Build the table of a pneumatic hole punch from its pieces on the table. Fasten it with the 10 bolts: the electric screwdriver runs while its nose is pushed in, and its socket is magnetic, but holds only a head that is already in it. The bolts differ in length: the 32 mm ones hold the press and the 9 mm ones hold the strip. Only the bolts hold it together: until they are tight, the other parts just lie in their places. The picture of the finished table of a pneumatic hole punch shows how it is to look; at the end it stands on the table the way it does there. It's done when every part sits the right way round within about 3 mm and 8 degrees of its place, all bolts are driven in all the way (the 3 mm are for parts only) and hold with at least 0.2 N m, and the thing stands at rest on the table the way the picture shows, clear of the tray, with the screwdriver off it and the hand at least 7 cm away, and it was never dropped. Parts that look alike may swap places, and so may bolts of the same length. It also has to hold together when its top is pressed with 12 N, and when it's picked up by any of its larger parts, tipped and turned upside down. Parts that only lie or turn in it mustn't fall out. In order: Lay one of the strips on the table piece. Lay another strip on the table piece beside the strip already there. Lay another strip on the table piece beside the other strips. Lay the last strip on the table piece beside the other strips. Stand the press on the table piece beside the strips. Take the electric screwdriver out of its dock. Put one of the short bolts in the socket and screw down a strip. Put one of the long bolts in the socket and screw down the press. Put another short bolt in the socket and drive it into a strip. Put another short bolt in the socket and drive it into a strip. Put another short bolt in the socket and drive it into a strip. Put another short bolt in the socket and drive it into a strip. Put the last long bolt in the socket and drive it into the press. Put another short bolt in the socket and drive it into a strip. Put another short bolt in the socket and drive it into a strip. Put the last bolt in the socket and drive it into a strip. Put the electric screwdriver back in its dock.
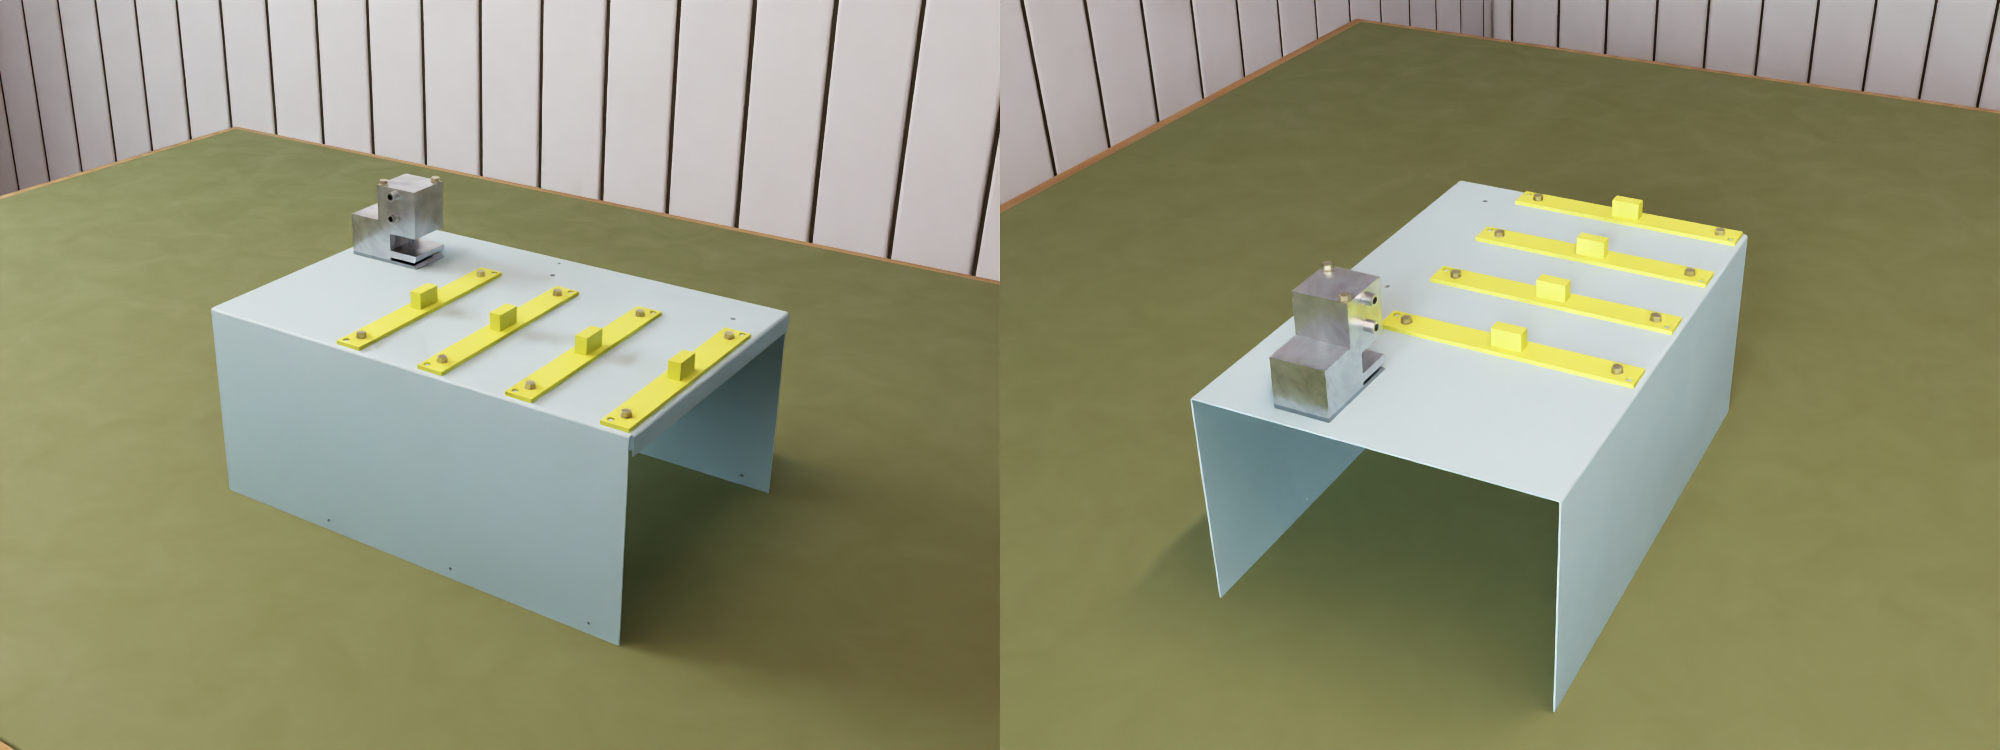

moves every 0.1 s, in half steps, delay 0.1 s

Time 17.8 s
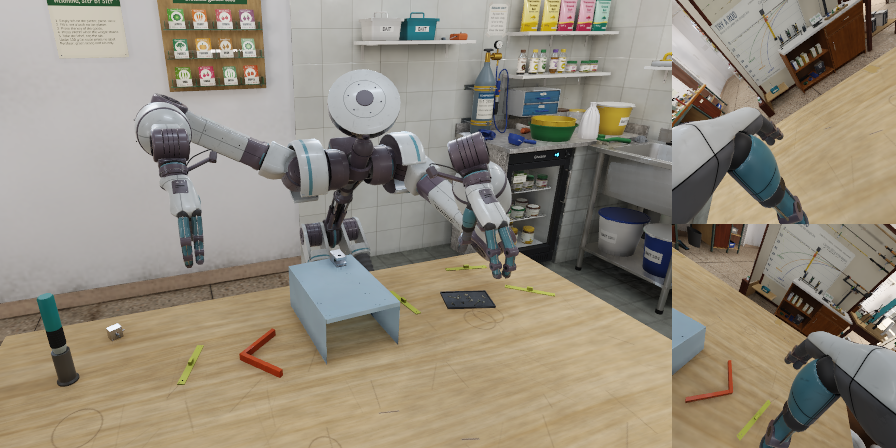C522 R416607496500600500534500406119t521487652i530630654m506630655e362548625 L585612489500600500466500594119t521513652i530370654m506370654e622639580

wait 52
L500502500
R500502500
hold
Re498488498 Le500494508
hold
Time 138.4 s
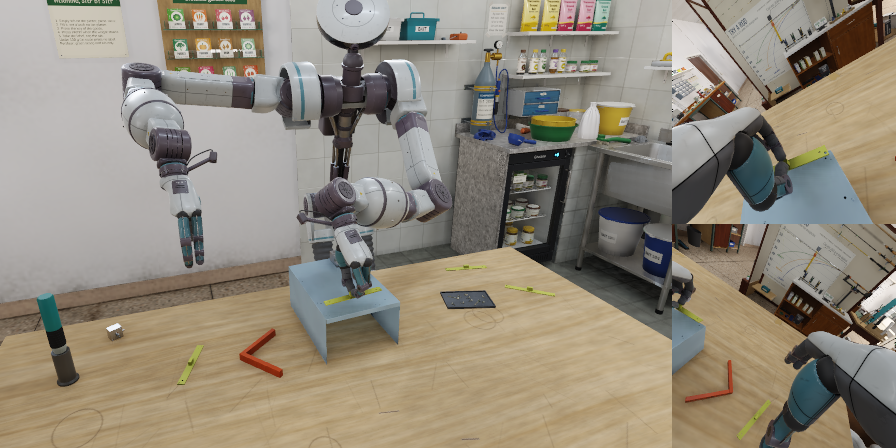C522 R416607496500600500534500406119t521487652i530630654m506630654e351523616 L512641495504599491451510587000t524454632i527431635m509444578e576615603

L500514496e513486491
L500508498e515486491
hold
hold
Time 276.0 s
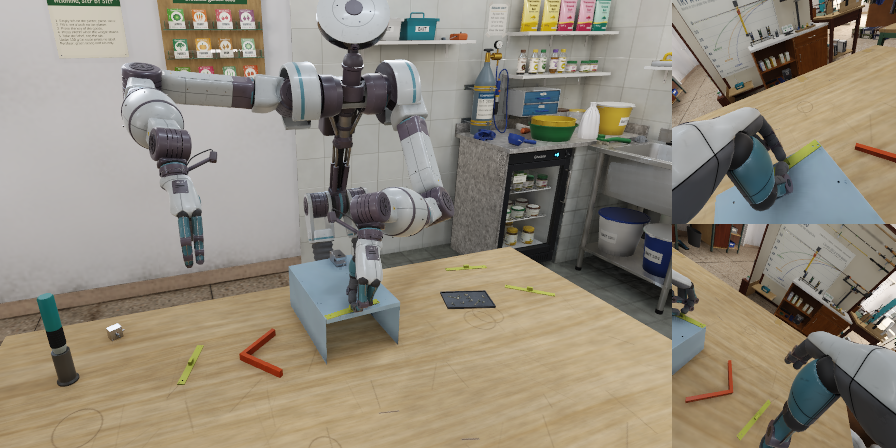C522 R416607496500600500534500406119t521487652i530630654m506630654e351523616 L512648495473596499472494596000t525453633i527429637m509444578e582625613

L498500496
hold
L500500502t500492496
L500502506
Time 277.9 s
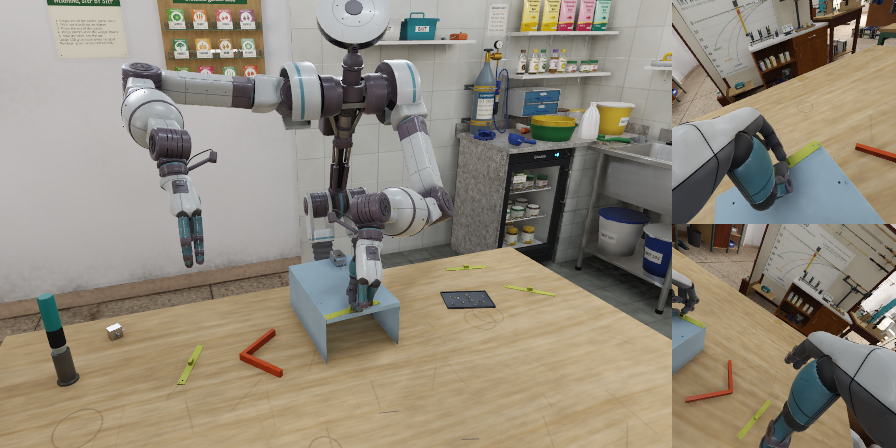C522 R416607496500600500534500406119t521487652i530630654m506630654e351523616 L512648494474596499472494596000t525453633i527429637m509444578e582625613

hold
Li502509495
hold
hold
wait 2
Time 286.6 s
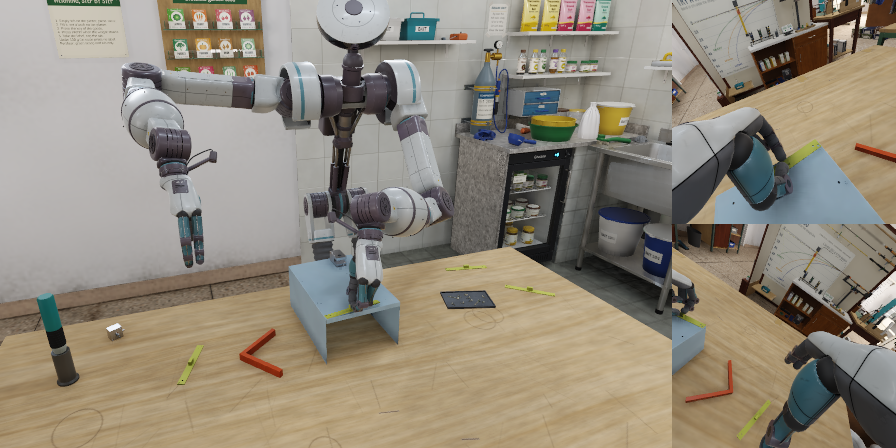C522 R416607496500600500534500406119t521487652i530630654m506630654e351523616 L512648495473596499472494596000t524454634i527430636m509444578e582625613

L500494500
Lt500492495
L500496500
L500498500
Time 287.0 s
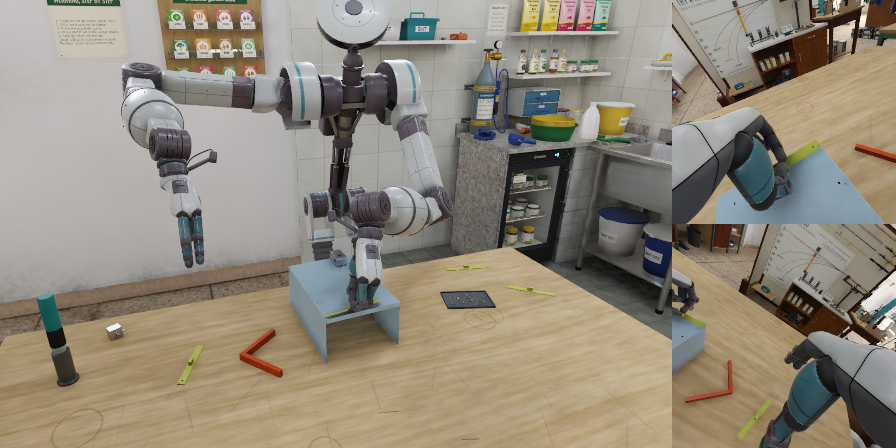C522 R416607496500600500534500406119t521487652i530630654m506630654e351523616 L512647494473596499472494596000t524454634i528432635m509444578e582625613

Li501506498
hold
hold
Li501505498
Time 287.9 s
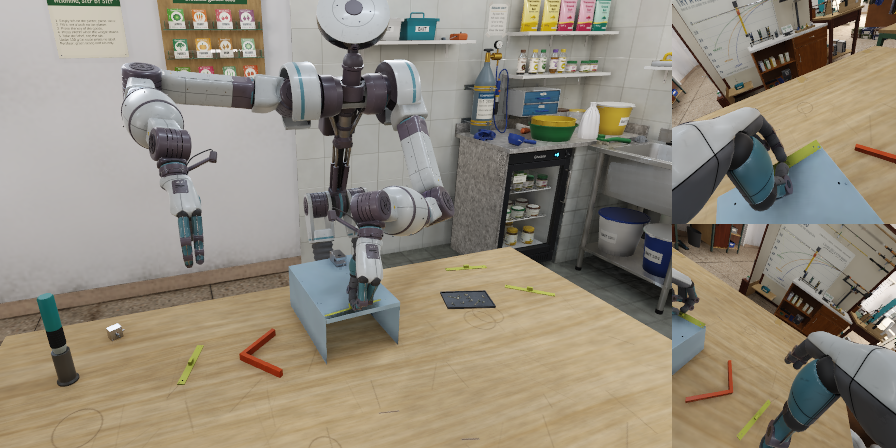C522 R416607496500600500534500406119t521487652i530630654m506630654e351523616 L512647494473596499472494596000t524455634i528432635m509444578e582624613

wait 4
Lt501490494
hold
hold
Li501504499
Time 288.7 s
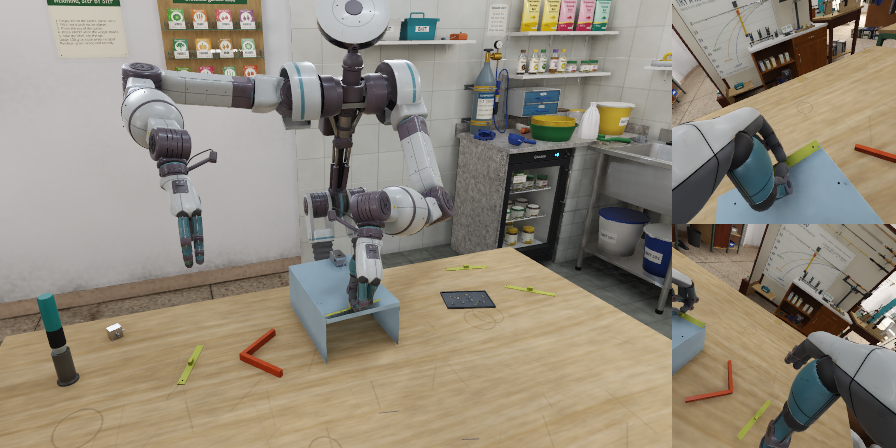C522 R416607496500600500534500406119t521487652i530630654m506630654e351523616 L512647494473596499472494596000t524455634i527432635m509444578e582624613

hold
hold
hold
Lt501490494
hold
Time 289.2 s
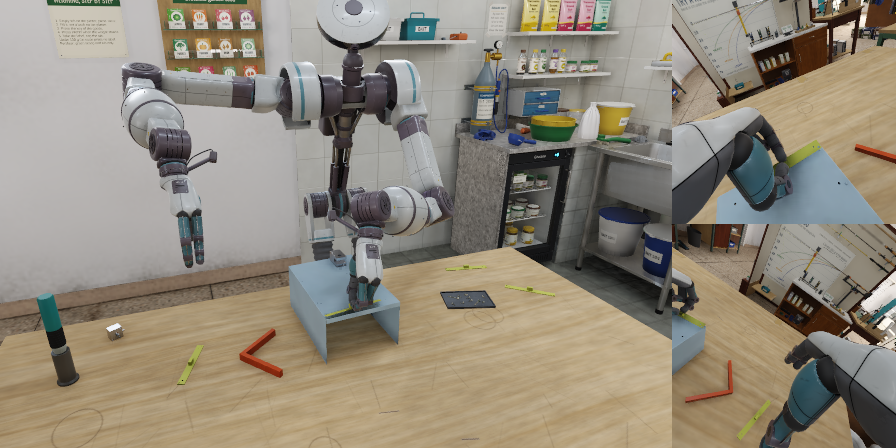C522 R416607496500600500534500406119t521487652i530630654m506630654e351523616 L512647494473596499472494596000t524455634i528432635m509444578e582624613

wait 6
Li500504499
hold
hold
Lt502490493
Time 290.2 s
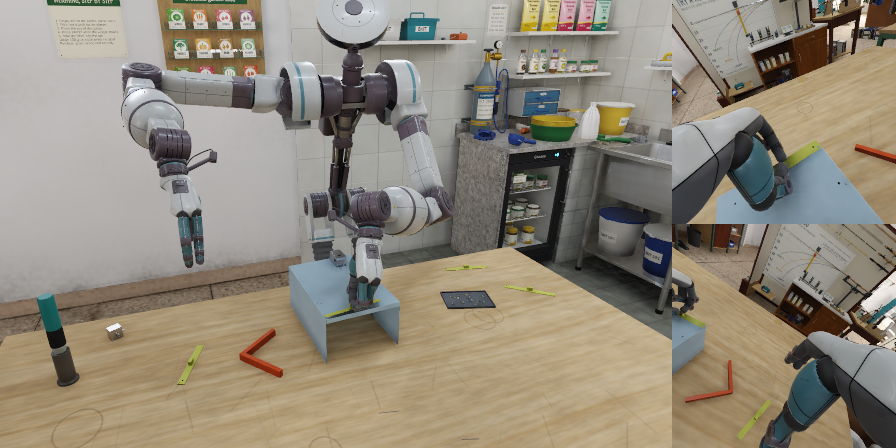C522 R416607496500600500534500406119t521487652i530630654m506630654e351523616 L512647494473596499472494596000t524454634i527431636m509444578e582624613

hold
hold
hold
Lt501491495i501507497
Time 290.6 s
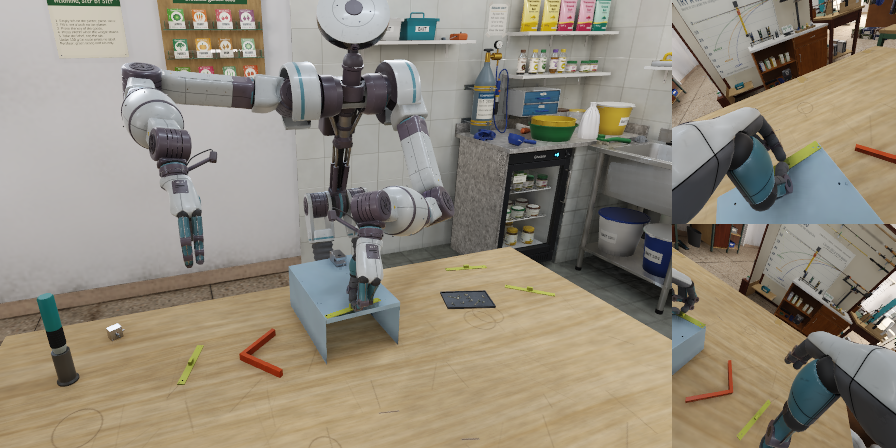C522 R416607496500600500534500406119t521487652i530630654m506630654e351523616 L512647494473596499472494596000t524453633i527430637m509444578e582624613

hold
hold
hold
hold
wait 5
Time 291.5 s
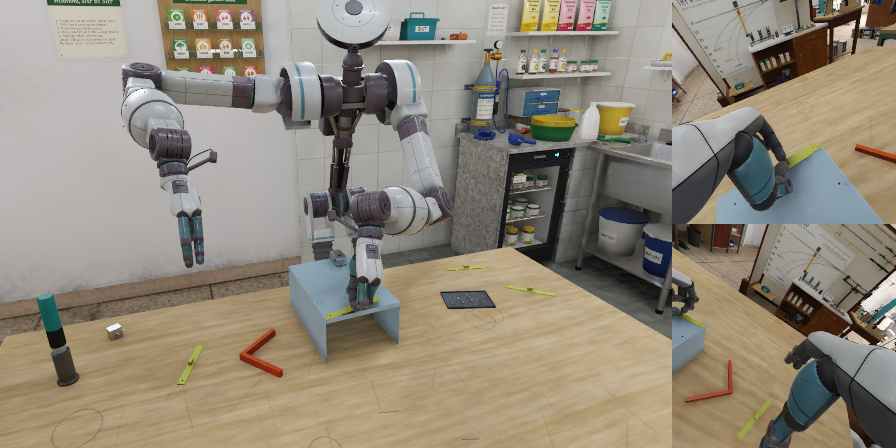C522 R416607496500600500534500406119t521487652i530630654m506630654e351523616 L512647494473596499472494596000t525453633i527429637m509444578e582624613

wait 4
Li502508496
hold
hold
Li501508496
Lt500492495
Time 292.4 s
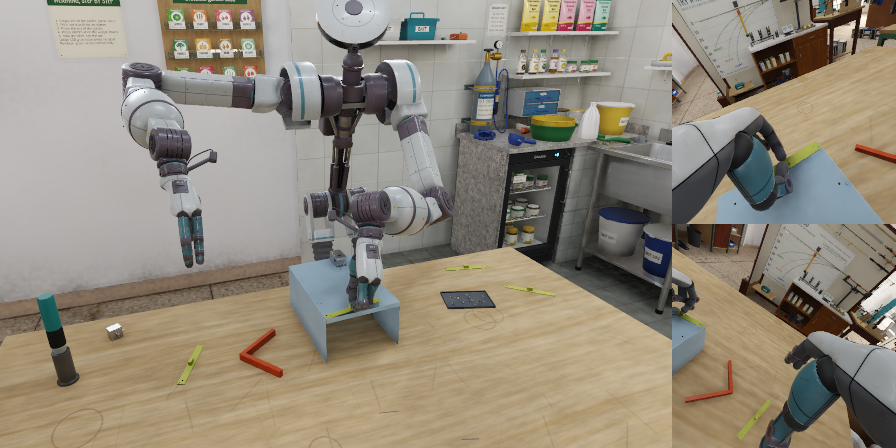C522 R416607496500600500534500406119t521487652i530630654m506630654e351523616 L512647494473596499472494596000t525454633i528430636m509444578e582624613

hold
hold
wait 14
Lt501492496
hold
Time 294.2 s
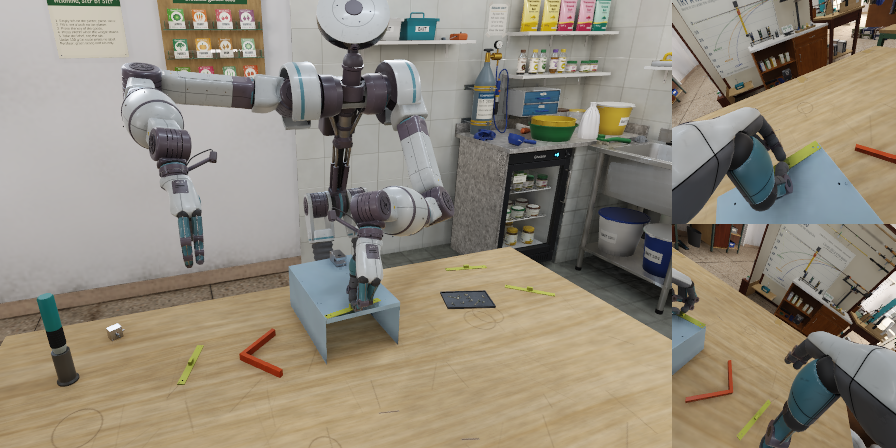C522 R416607496500600500534500406119t521487652i530630654m506630654e351523616 L512647494473596499472494596000t524454633i527430636m509444578e582624613

hold
hold
hold
hold
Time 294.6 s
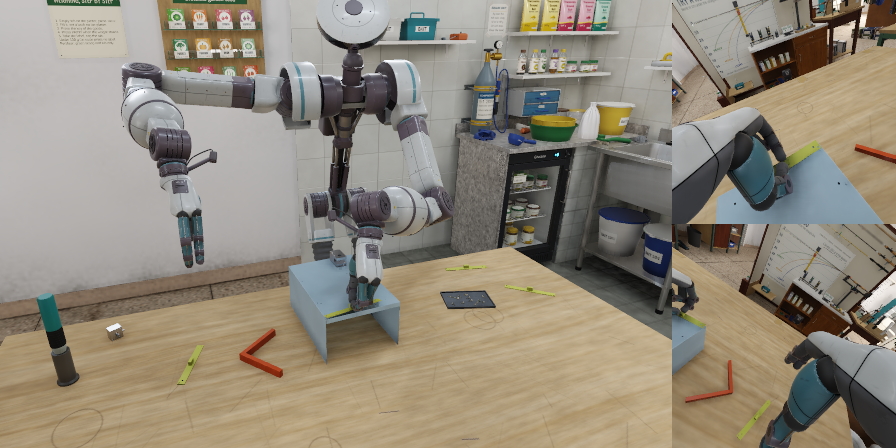C522 R416607496500600500534500406119t521487652i530630654m506630654e351523616 L512647494473596499472494596000t524454634i527430636m509444578e582624613

Lt501491495
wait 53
Li501506497
hold
hold
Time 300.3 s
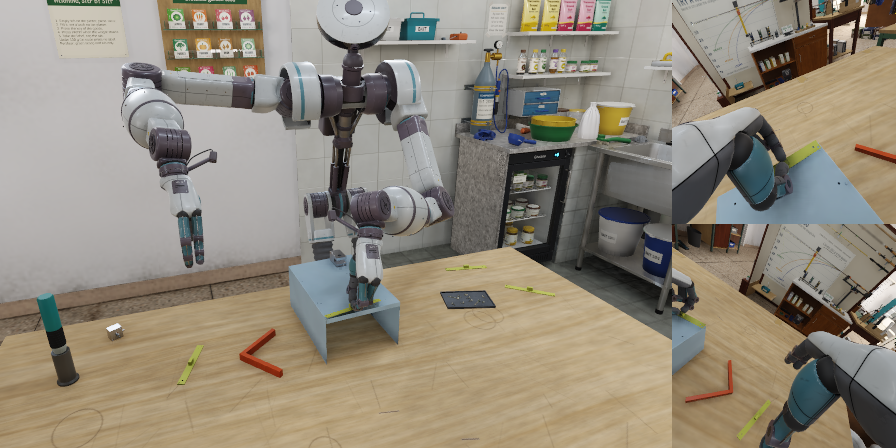C522 R416607496500600500534500406119t521487652i530630654m506630654e351523616 L512647494473596499472494596000t524454634i527431636m509444578e582624613

hold
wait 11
Li501506498
hold
Lt501491494
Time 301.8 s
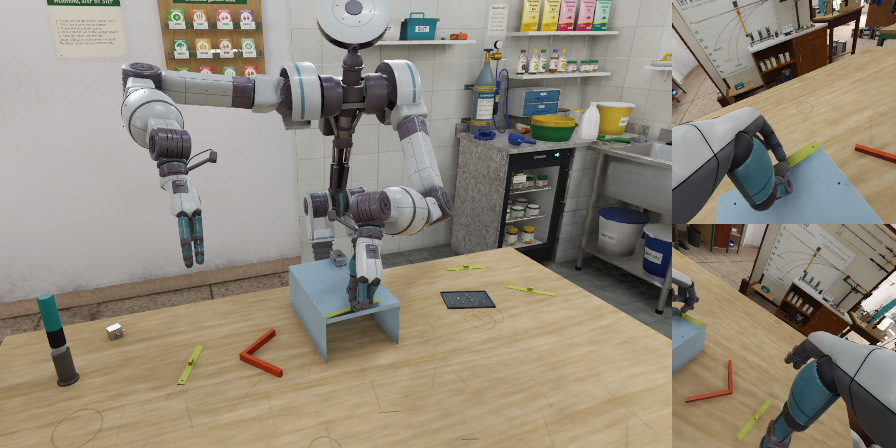C522 R416607496500600500534500406119t521487652i530630654m506630654e351523616 L512647494473596499472494596000t524454634i527431636m509444578e582624613

hold
hold
hold
hold
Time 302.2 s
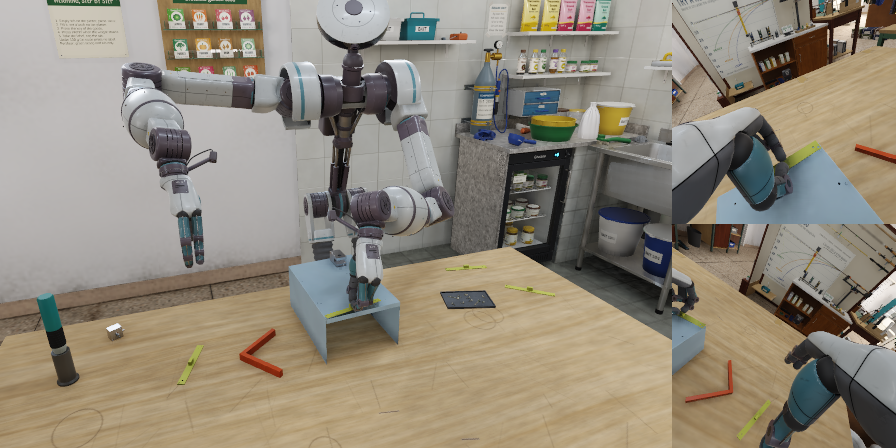C522 R416607496500600500534500406119t521487652i530630654m506630654e351523616 L512647494473596499472494596000t524454633i527430636m509444578e582624613

hold
hold
hold
hold
hold
hold
hold
hold
hold
hold
hold
hold
hold
hold
hold
hold
hold
hold
hold
hold
hold
hold
hold
hold
hold
hold
hold
hold
Li501507497
hold
hold
hold
hold
Lt501491495
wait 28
L500500502502500500500
L498500502504502500500
L498500500506504502500
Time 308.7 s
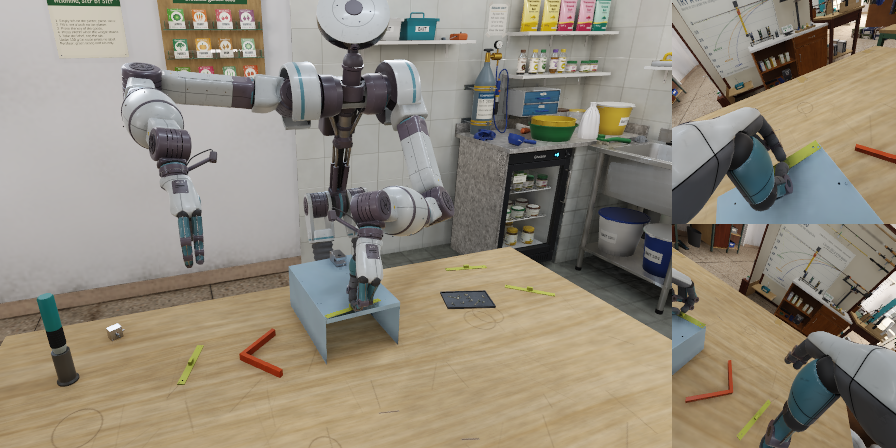C522 R416607496500600500534500406119t521487652i530630654m506630654e351523616 L512647494473596499472493596000t524454634i527430636m509444578e582624613

L500500500508506504500
L502502500508506504500
L500502500510506505500
L500500500508506504500
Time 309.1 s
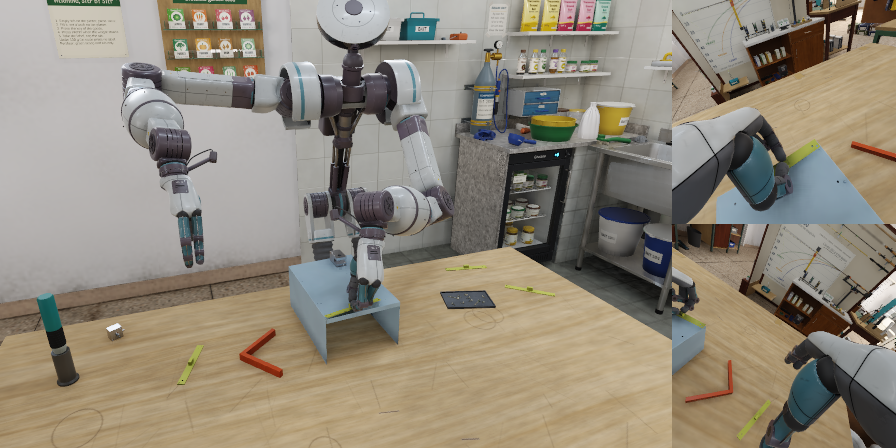C522 R416607496500600500534500406119t521487652i530630654m506630654e351523616 L512647495471596504474488596000t524454634i527431636m509444578e581623612

L500500498506504504500i501506498
L500502500504504502500t501490494
L500500500504502500500i501505499
hold
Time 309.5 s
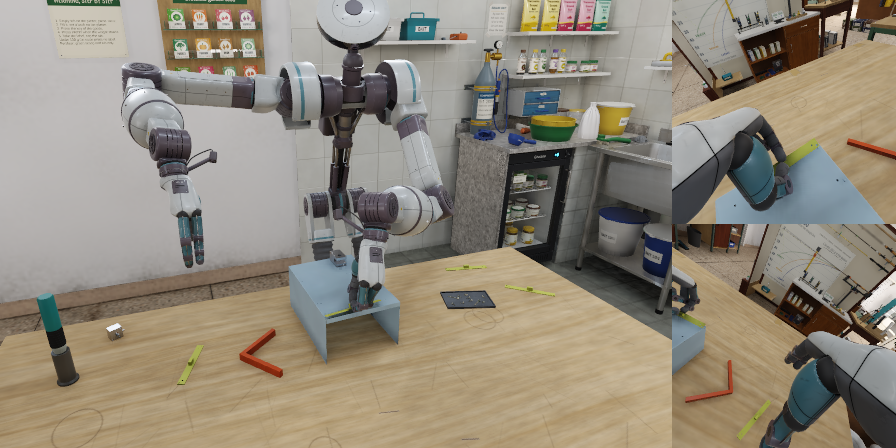C522 R416607496500600500534500406119t521487652i530630654m506630655e351523616 L512647495468594509477483596000t524455634i527432635m509444578e581622611

hold
hold
Lt501490493
hold
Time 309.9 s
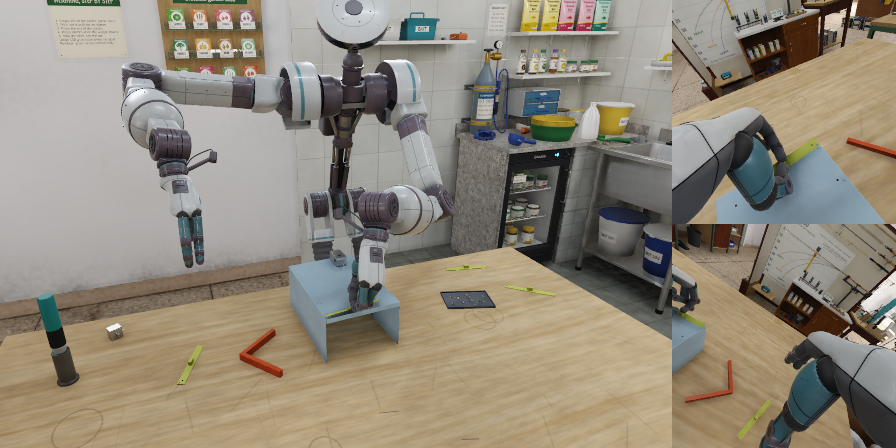C522 R416607496500600500534500406119t521487652i530630654m506630654e351523616 L512647495469594510477483596000t524455634i528432635m509444578e581622610

hold
hold
Li500504499
L500502500
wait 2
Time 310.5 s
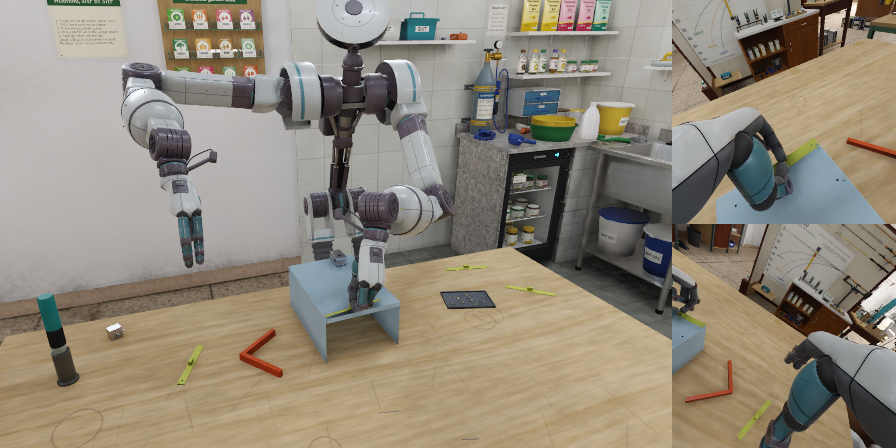C522 R416607496500600500534500406119t521487652i530630654m506630654e351523616 L512647495469594510477483596000t524455634i527432635m509444578e581622610

L500502500
hold
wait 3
Le486508507
hold
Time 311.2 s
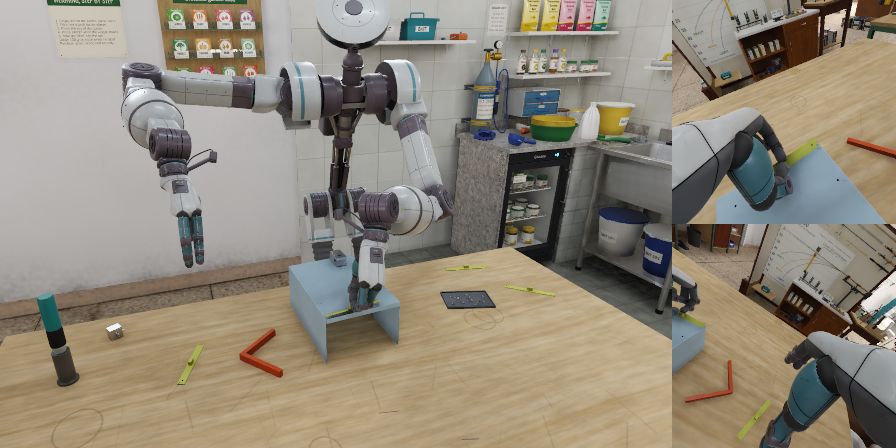C522 R416607496500600500534500406119t521487652i530630654m506630654e351523616 L512647494469594510478483596000t524455634i527432635m509444578e580622611

L498502502
Le510494497
L502502498e518490493
L502500498e523488491
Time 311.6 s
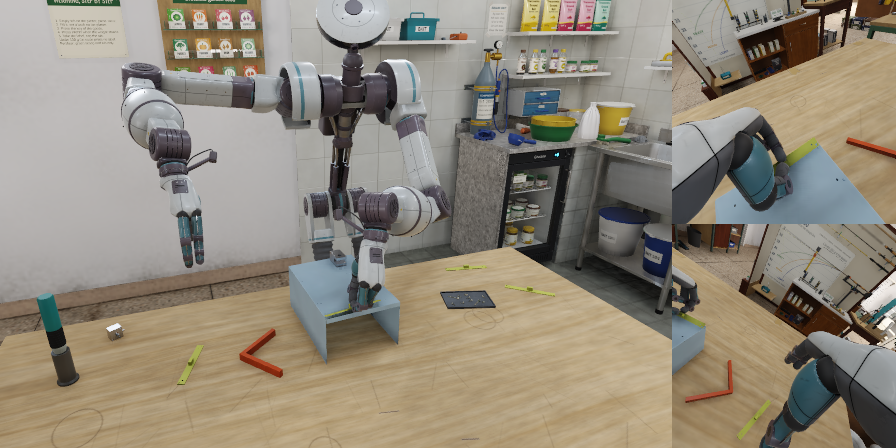C522 R416607496500600500534500406119t521487652i530630654m506630654e350523616 L512647495468594510477482596000t524455634i528432634m509444578e579623611

L500500502e520490495
L500500504
L500500504
hold
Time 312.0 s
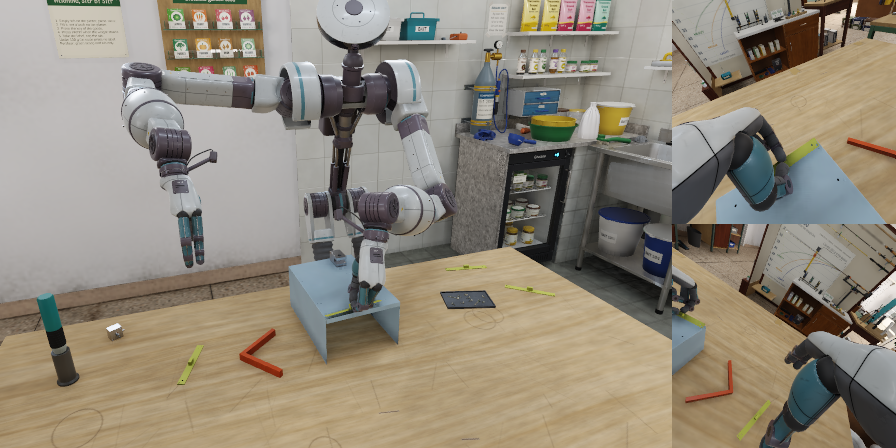C522 R416607496500600500534500406119t521487652i530630654m506630654e351523616 L512647495469594510477483596000t524455634i527432635m509444578e583621610

L500500500
L500500496
L500502496
hold
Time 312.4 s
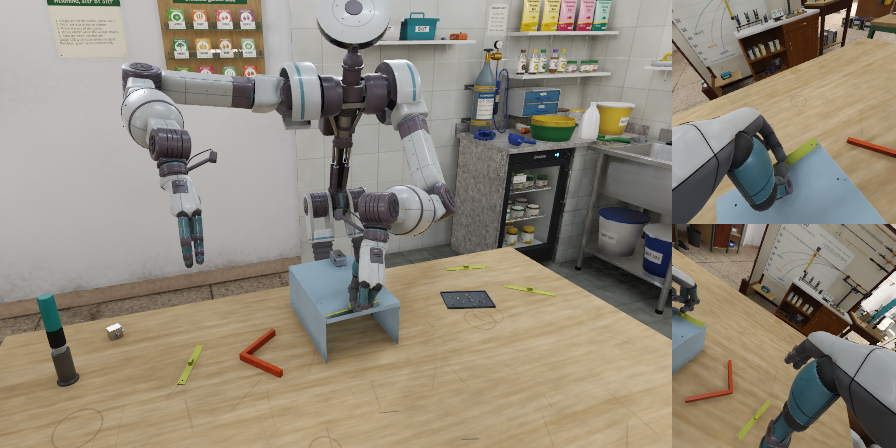C522 R416607496500600500534500406119t521487652i530630654m506630655e351523616 L512647494468594510477483596000t524455634i527432634m509444578e583621610

L498502502
L498502504
L498502506
L498502502
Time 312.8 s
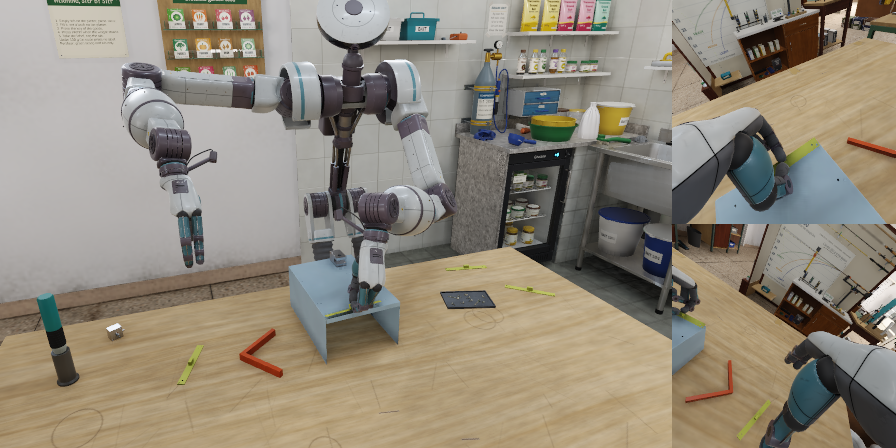C522 R416607496500600500534500406119t521487652i530630654m506630654e351523616 L512647495468594510477483596000t524455634i528432634m509444578e583621610

L498500498t501489493
L498500496
Li500503500
hold
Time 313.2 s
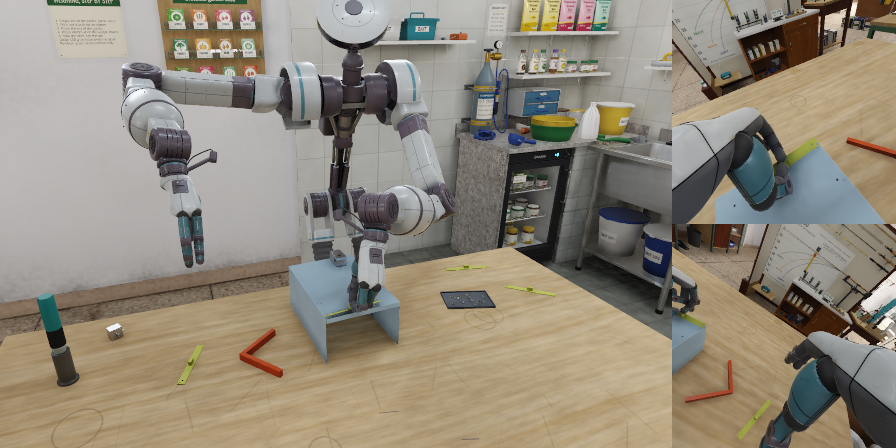C522 R416607496500600500534500406119t521487652i530630654m506630654e351523616 L512647494468594510477482596000t524455634i528432634m509444578e583621610

L500500502
L500500504
L500502504
hold
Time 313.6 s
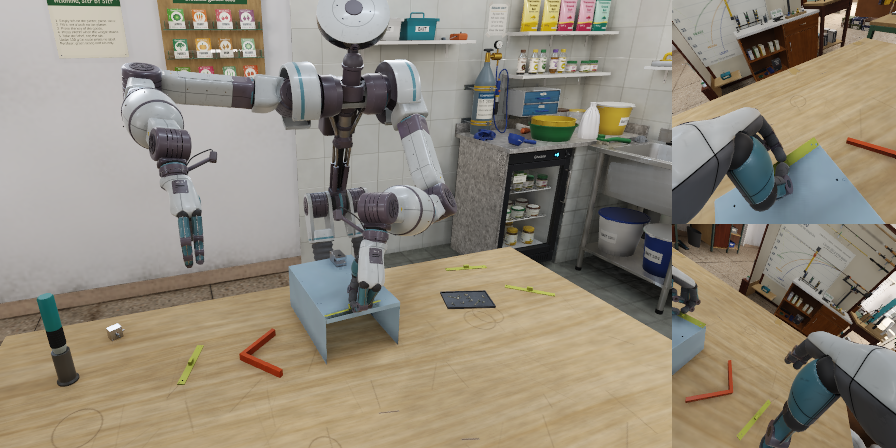C522 R416607496500600500534500406119t521487652i530630654m506630654e351523616 L512647495468594510478483596000t524455634i528432634m509444578e583621610

L500502498
L500500498
hold
hold
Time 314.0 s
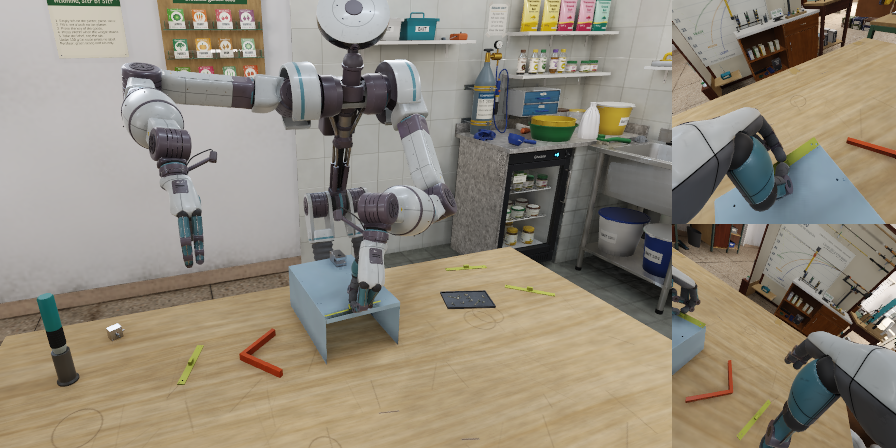C522 R416607496500600500534500406119t521487652i530630654m506630654e351523616 L512648494468594510477482596000t524455634i528432634m509444578e583621610

hold
hold
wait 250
L500498500
L500496502
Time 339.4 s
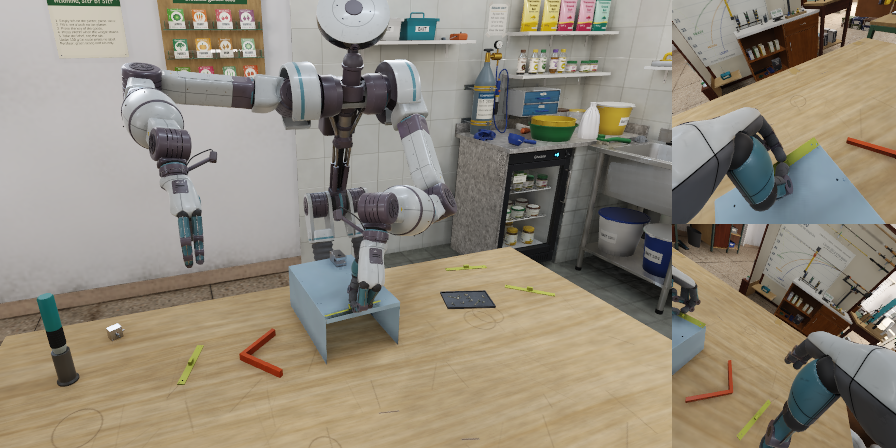C522 R416607496500600500534500406119t521487652i530630654m506630654e351523616 L512647494468594510478482596000t524455634i528432634m509444578e583621610

L500494502
hold
L500498500
hold
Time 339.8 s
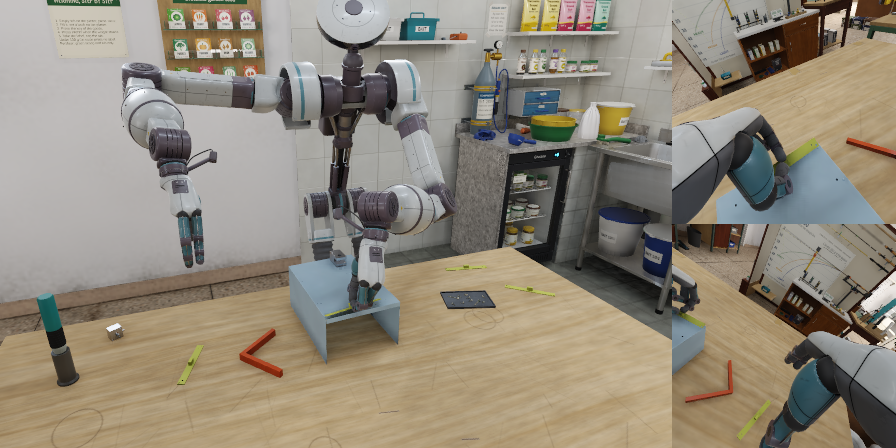C522 R416607496500600500534500406119t521487652i530630654m506630654e351523616 L512647495469594510477482596000t524454634i527431635m509444578e583621610

hold
hold
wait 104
L500500500
hold
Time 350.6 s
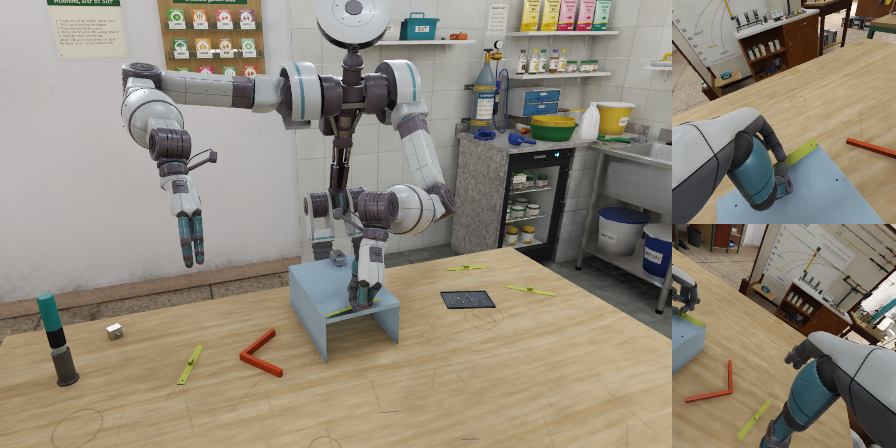C522 R416607496500600500534500406119t521487652i530630654m506630654e351523616 L512647495469594510477482596000t524454634i527431635m509444578e583621610

hold
L500500500502502502500
L500500500506502504500
L500500498508504506500
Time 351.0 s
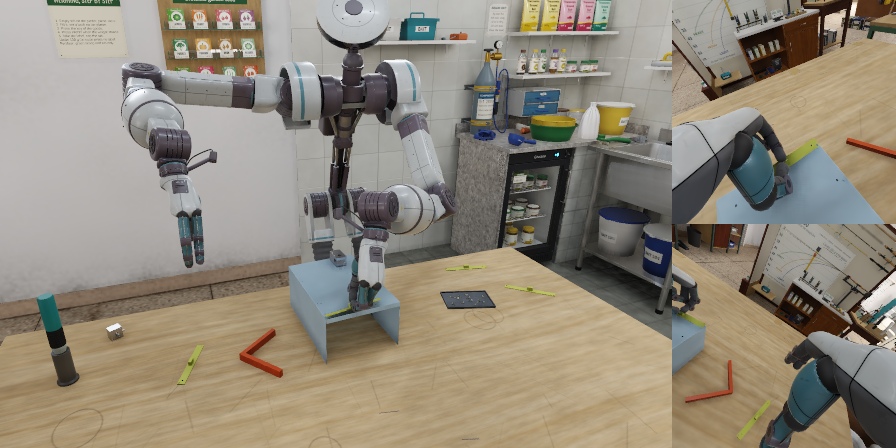C522 R416607496500600500534500406119t521487652i530630654m506630655e351523616 L512647495468594510478482596000t524454634i527431635m509444578e583620609

L502500498510504507500
L502502498513504509500i501505499
L502502498513504509500e503484486
L502502498513504509500e509480485
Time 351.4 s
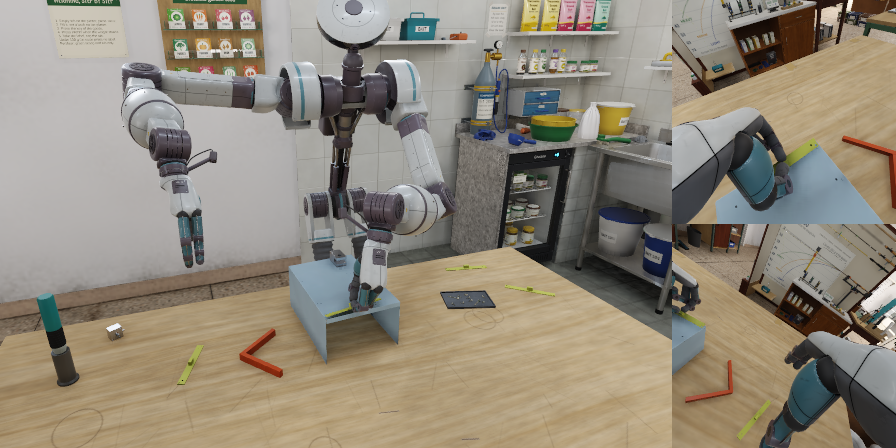C522 R416607496500600500534500406119t521487652i530630654m506630654e351523616 L512647494464592517481475595000t524454634i527431635m509444578e582619608

L502500498511504509500e515478485
L500500500509504509500e513480487
L502502500508504504500
L502502502504502502500
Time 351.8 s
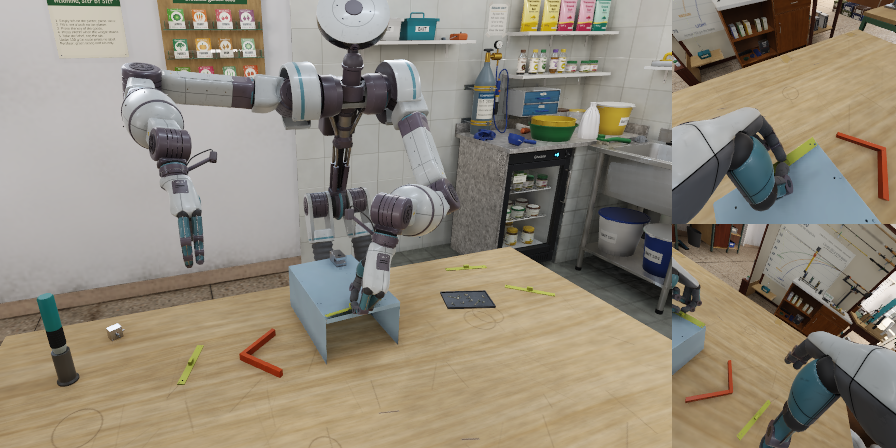C522 R416607496500600500534500406119t521487652i530630654m506630654e351523616 L512647494459587525485466593000t524454634i528431635m509444578e584615605

L500504502
hold
L500502500502502500500i500504500
hold
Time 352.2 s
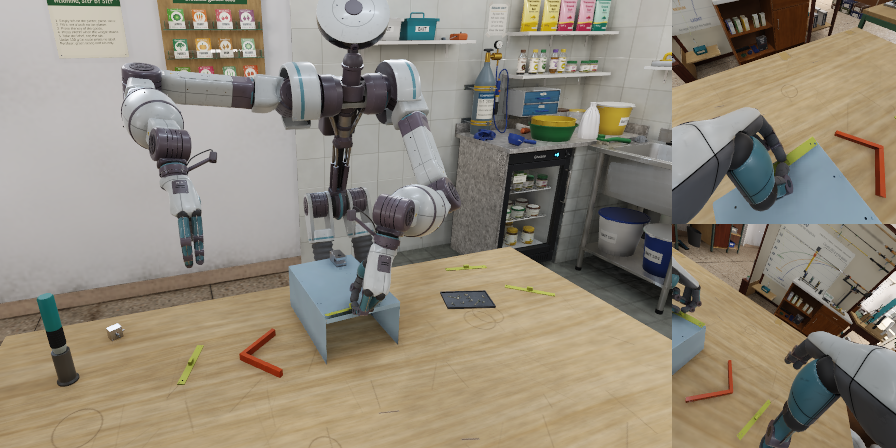C522 R416607496500600500534500406119t521487652i530630654m506630654e351523616 L512647495458587527486464592000t524455634i528431634m509444578e584615605

hold
Lt502489493i501505499
Lt502491495i501507497
Lt502493497
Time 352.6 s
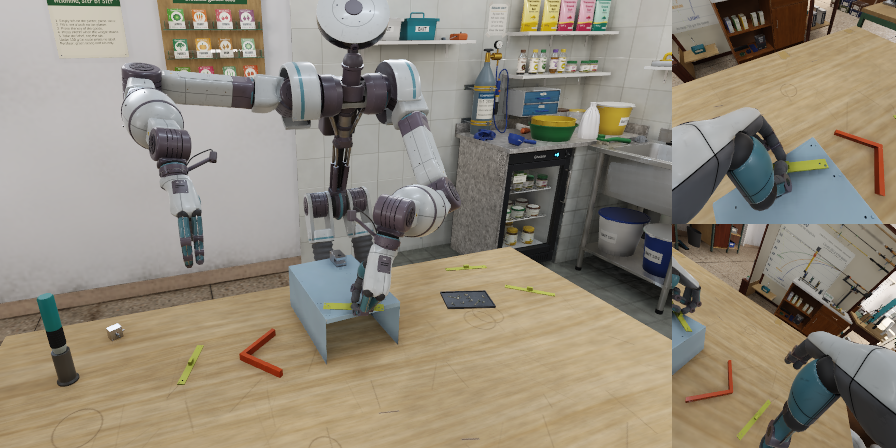C522 R416607496500600500534500406119t521487652i530630654m506630654e350523616 L512647495458586528486463592000t524451631i527430637m509444578e584614604

Li501509495
Lt500498502i502510494
hold
hold
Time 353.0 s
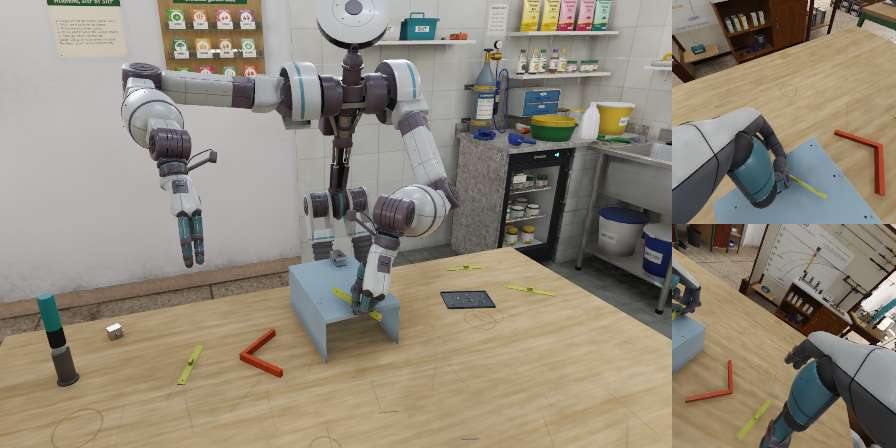C522 R416607496500600500534500406119t521487652i530630654m506630654e350523616 L512647495458586528486463592000t525447629i527430638m509444578e584614604

L500502500
hold
hold
hold
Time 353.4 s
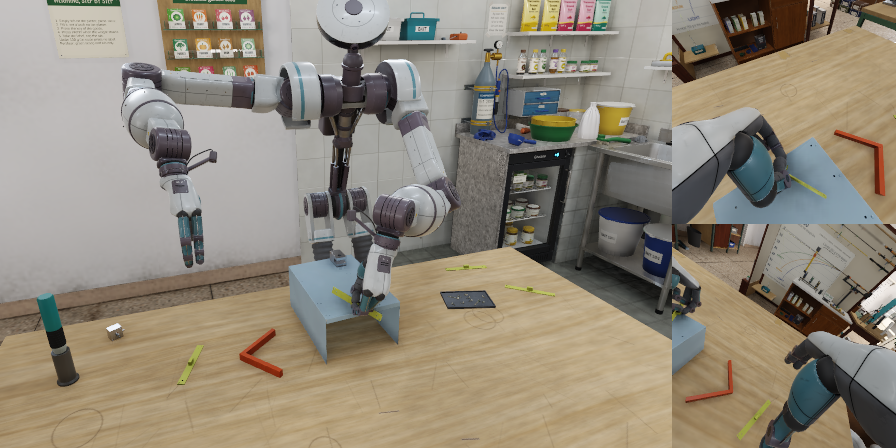C522 R416607496500600500534500406119t521487652i530630654m506630654e350523616 L512647495458586528486463592000t525447629i527430638m509444578e584614604

hold
hold
Le490510505
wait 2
L502502496t500498501e510492497
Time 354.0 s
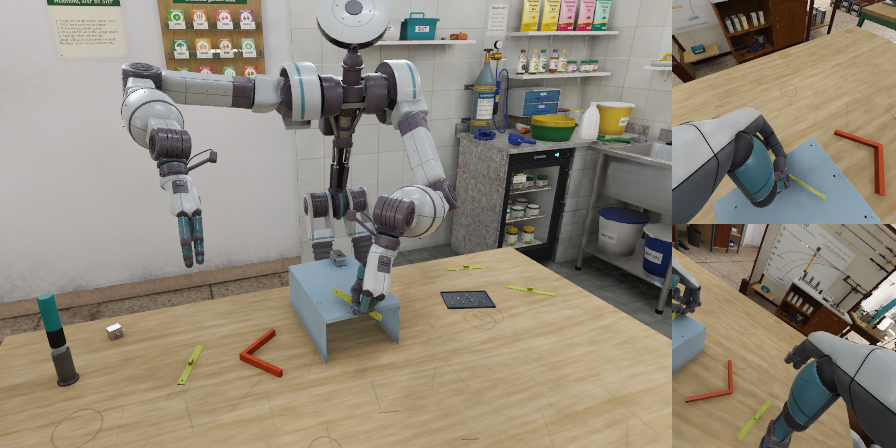C522 R416607496500600500534500406119t521487652i530630654m506630654e351523616 L512647495458586528486463592000t525447629i527430638m509444578e583615605

Le518488495
L504502500e522488497
L502502504
L502502504
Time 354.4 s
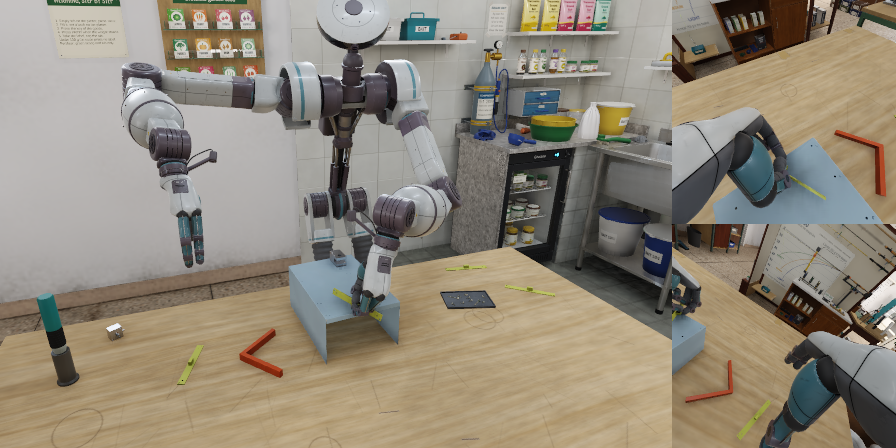C522 R416607496500600500534500406119t521487652i530630654m506630654e351523616 L512647495458586528486463592000t525447629i527430638m509444578e585613604

hold
L500502500
L500502498
L498502496
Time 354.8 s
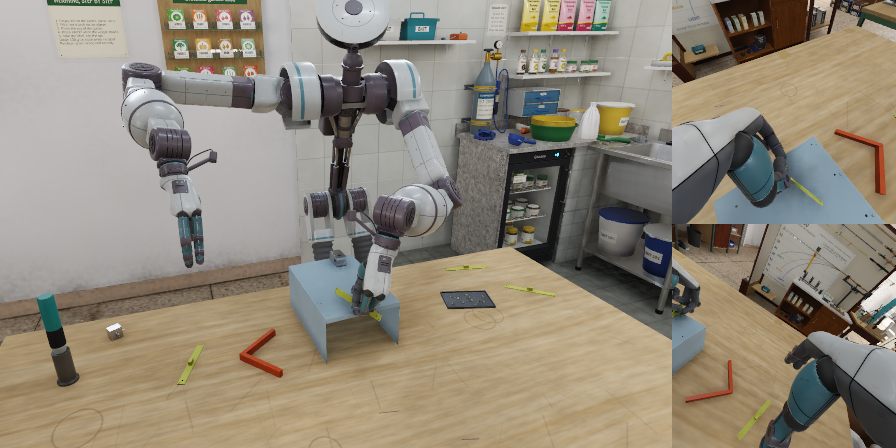C522 R416607496500600500534500406119t521487652i530630654m506630654e351523616 L512647495458586528486464592000t525447629i527430638m509444578e586613604

L498502496
L498502498
L498502502
L498502504
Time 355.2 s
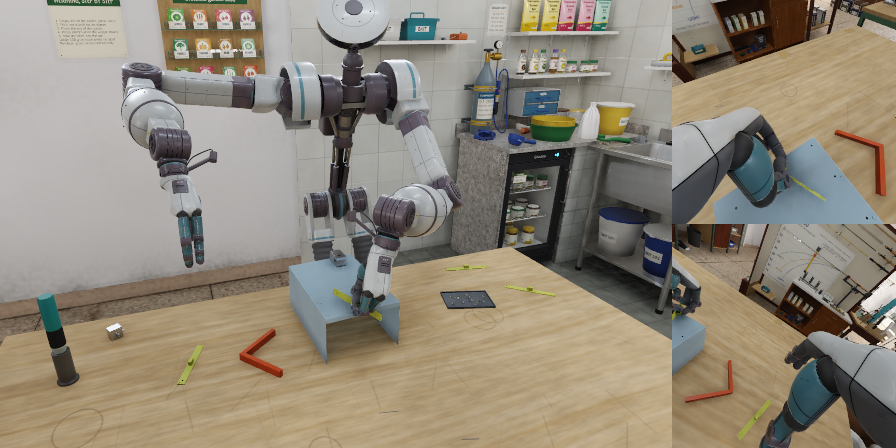C522 R416607496500600500534500406119t521487652i530630654m506630654e351523616 L512647494458586528486463592000t525447629i527430638m509444578e585613604

hold
L498502500
L498502496
L498500496
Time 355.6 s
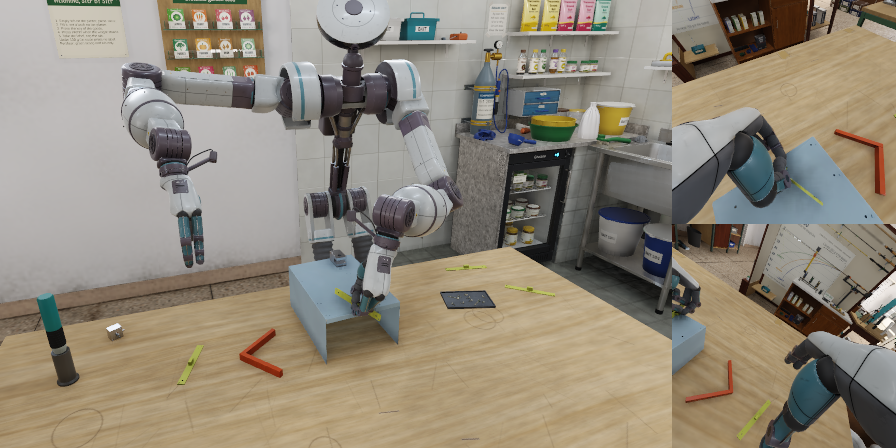C522 R416607496500600500534500406119t521487652i530630654m506630654e351523616 L512648495458586528486463592000t525446629i527430638m509444578e585613604

hold
L500500500
L500500502
L500502504
